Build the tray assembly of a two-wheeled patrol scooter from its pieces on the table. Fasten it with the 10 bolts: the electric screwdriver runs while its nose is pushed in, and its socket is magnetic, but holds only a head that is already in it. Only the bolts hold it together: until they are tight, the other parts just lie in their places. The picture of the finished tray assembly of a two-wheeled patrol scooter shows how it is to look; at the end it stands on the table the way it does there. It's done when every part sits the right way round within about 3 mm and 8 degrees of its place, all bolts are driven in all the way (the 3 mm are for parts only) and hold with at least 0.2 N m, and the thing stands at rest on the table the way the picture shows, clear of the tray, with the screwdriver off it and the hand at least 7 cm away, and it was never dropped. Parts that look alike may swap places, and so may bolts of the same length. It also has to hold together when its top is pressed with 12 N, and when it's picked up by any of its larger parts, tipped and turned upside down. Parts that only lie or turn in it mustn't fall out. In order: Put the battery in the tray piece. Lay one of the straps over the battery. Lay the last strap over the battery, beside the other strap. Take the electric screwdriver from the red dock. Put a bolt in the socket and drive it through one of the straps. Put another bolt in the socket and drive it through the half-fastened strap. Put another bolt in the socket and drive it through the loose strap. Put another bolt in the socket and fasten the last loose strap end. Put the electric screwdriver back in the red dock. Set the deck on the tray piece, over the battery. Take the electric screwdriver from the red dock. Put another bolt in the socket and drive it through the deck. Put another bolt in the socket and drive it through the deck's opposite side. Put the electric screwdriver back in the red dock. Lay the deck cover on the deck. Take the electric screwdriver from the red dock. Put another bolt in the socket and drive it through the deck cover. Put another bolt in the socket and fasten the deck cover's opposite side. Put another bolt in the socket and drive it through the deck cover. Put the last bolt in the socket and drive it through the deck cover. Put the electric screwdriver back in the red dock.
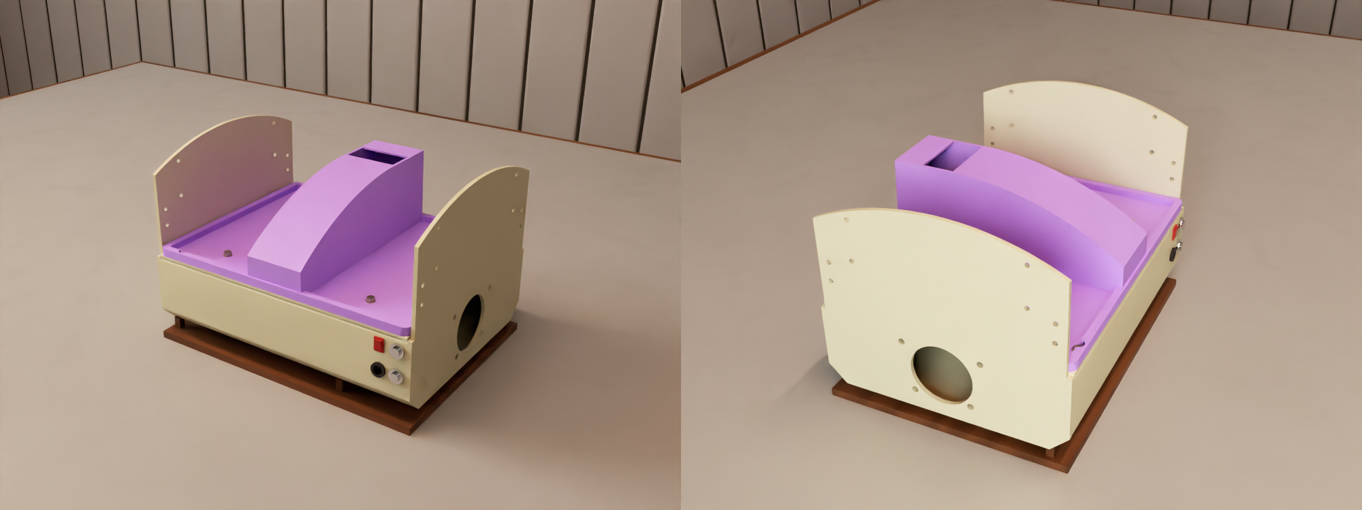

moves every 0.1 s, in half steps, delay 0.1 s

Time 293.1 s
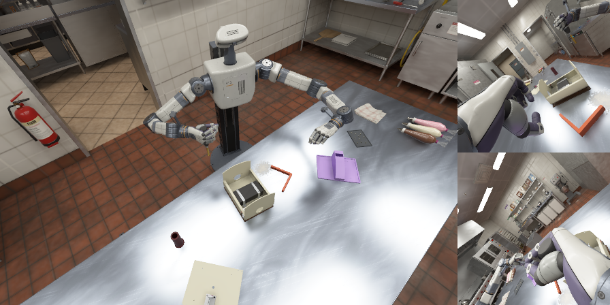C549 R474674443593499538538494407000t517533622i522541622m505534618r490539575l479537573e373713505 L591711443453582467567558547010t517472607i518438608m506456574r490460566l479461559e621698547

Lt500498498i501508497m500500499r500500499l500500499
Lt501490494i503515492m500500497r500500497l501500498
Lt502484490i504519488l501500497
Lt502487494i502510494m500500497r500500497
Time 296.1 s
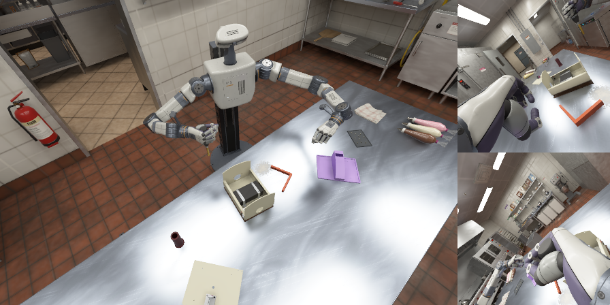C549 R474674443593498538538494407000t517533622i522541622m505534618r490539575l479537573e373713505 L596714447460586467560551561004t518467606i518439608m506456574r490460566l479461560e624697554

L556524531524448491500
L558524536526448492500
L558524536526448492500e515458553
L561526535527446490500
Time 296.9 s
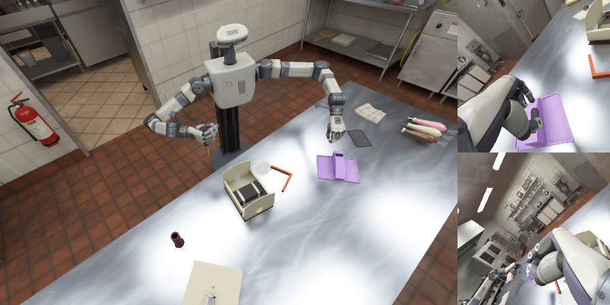C549 R474674443593498538538494407000t517533622i522541622m505534618r490539575l479537573e373713505 L623726462492599485496515599004t518467606i518439608m506456574r490460566l479461560e631685575

L563524534520444494500
L562522533516444494500
L563524534512442497500
L564524532507440499500
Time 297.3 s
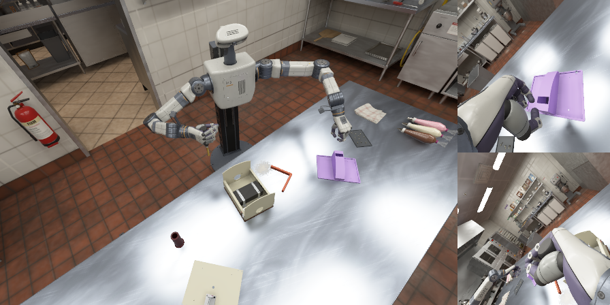C549 R474674443593498538538494407000t517533622i522541622m505534618r490539575l479537573e373713505 L637731470500600498456502590004t518467606i518439608m506456574r490460566l479461560e631683577

L562528532504440500500
L561528531503438499500e500500496
L560528533501438498500
L563524534500440500500
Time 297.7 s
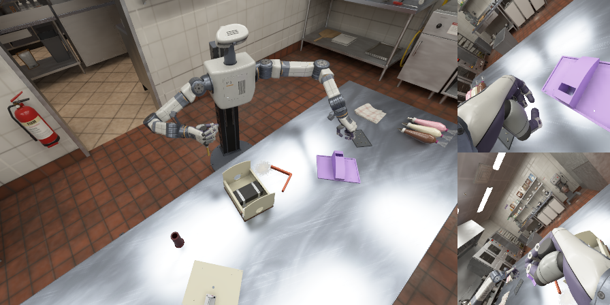C549 R474674443593499538538494407000t517533622i522541622m505534618r490539575l479537573e373713505 L651737477500600500421500561004t518467606i518439608m506456574r490460566l479461560e631684576

L566528538500440500500
L568530539500440500500
L565530535501438498500
L562530533501438498500
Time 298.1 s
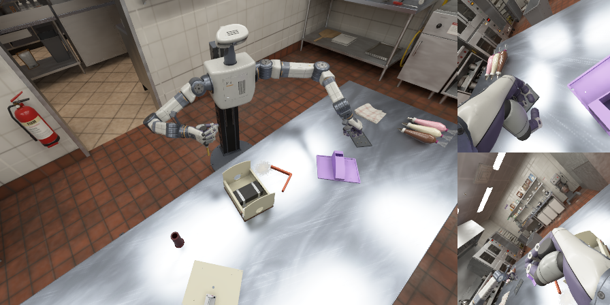C549 R474673443593499538537494407000t517533622i522541622m505534618r490539575l479537573e373713505 L667744486500600500401500513004t518467606i518439608m506456574r490460566l479461560e630687572

L559528534500440500500e495506464
L562526538500440500500
L563526536501442498500
L561530535503444499500
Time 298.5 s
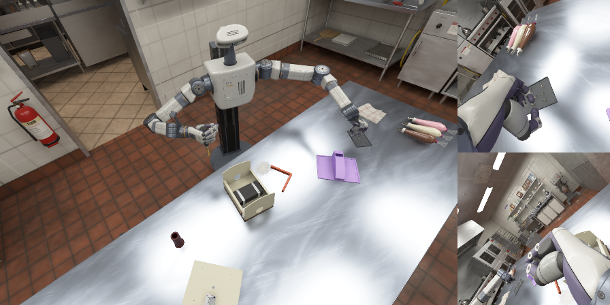C549 R474673443593499538537494407000t517533622i522541622m505534618r490539575l479537573e373713505 L681750494500600500405500469004t518467606i518439608m506456574r490460566l479461560e629689564

L552532531500450500500
L542534524500460500500
L531532519501470498500
L519528511501482498500
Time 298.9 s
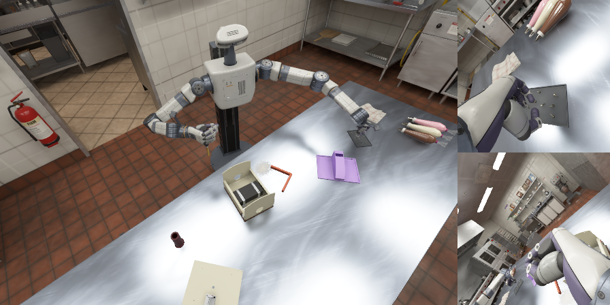C549 R474674443593499538537494407000t517533622i522541622m505534618r490539575l479537573e373713505 L690757499500600500419500441004t518467606i518439608m506456574r490460566l479461560e625693554

L511522505500492500500
L505516503500496500500
L502510501
L502504501
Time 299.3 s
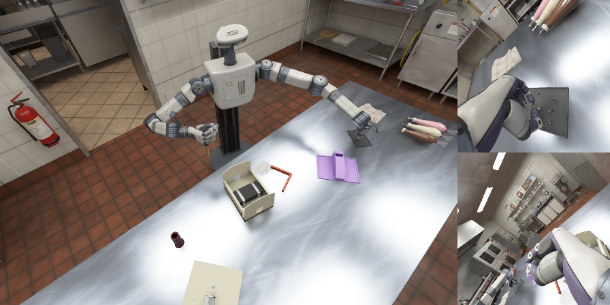C549 R474674443593499538538494407000t517533622i522541622m505534618r490539575l479538573e373713505 L692760500500600500422500437004t518467606i518439608m506456574r490460566l479461560e623695551

hold
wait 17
L500502500
L499508502
L499516502500498500500
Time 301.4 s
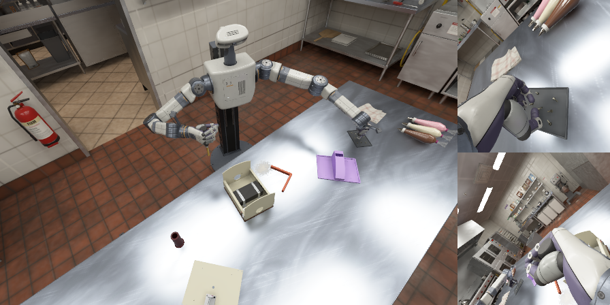C549 R474674443593499538538494407000t517533622i522541622m505534618r490539575l479538573e373713505 L692761500500600500422500437004t518467606i518439608m506456574r490460566l479461560e623696550

L499524502500496500500
L500526500
L501520498500498500500
L501514498
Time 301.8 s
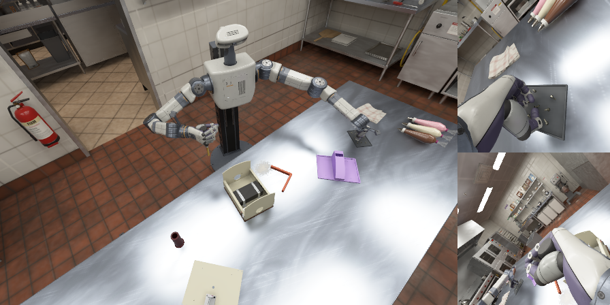C549 R474674443593499538538494407000t517533622i522541622m505534618r490539575l479538573e373713505 L692765500500600500423500436004t518467606i518439608m506456574r490460566l479461560e622698548

L501510498
L502506501
L500504500
hold
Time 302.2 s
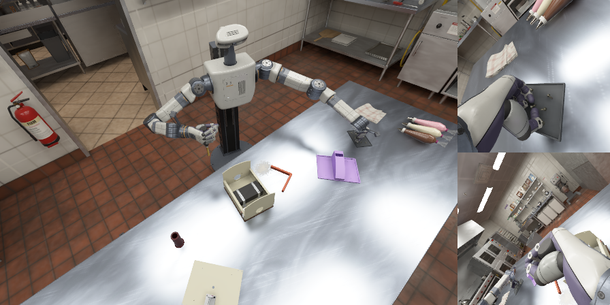C549 R474674443593499538538494407000t517533622i522541622m505534618r490539575l479538573e373713505 L692768500500600500423500436004t518467606i518439608m506456574r490460566l479461560e620699546

hold
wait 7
L500502500
hold
hold
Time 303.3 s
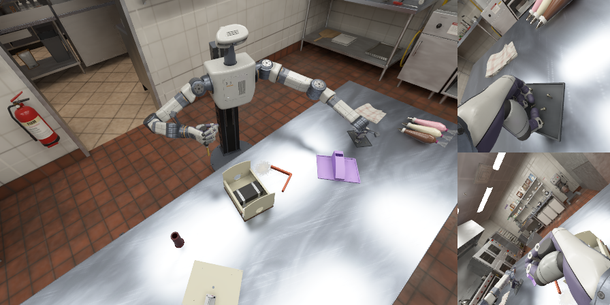C549 R474674443593498538538494407000t517533622i522541622m505534618r490539575l479538573e373713505 L692768500500600500423500436004t518467606i518439608m506456574r490460566l479461560e620700546

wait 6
Lt500495500i500505500
hold
Li501505500
L500502500i501505500
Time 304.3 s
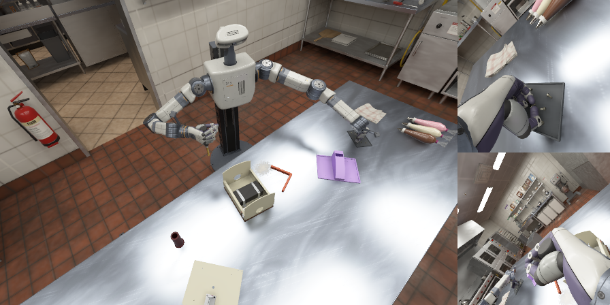C549 R474674443593498538538494407000t517533622i522541622m505534618r490539575l479538573e373713505 L692768500500600500423500436000t518463606i518443608m506456574r490460566l479461560e620700546

Li501505500
Lt500499500i500504500
Lt500497500
Lt500496500
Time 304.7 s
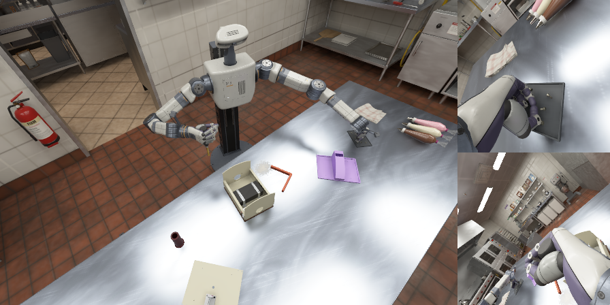C549 R474674443593498538538494407000t517533622i522541622m505534618r490539575l479538573e373713505 L692768500500600500423500436000t518462606i519448608m506456574r490460566l479461560e620700546

Ri495487493 Lt500500499i500502499r500500499
Lm500500498r500500498l500499498
Lr500500497
Lm500500497
